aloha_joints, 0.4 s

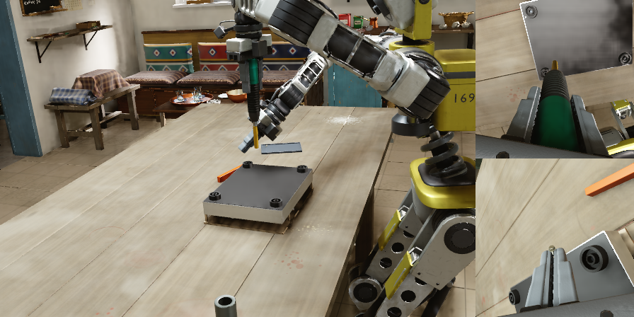R joints 89 58 -114 121 26 -41 -46, 494 -169 130, 69 29 -66, -35 -67 -66, 2. L joints 125 18 -101 86 -57 94 29, 420 42 365, 0 1 -100, -61 -80 0, 31. Torso joints 390. Base. Camera 217 1303 647, 19 -92 -34, -98 -17 -7
[2.184, 0.315, -1.763, 1.506, -0.994, 1.633, 0.499, 0.28, 1.556, 1.021, -1.986, 2.118, 0.458, -0.724, -0.795, 0.01, 0.390, 0.000, 0.000, 0.000]

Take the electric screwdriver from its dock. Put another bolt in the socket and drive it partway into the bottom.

[2.188, 0.313, -1.759, 1.504, -0.991, 1.635, 0.501, 0.00, 1.524, 0.921, -2.009, 2.200, 0.179, -0.858, -0.810, 0.00, 0.389, 0.000, 0.000, 0.000]
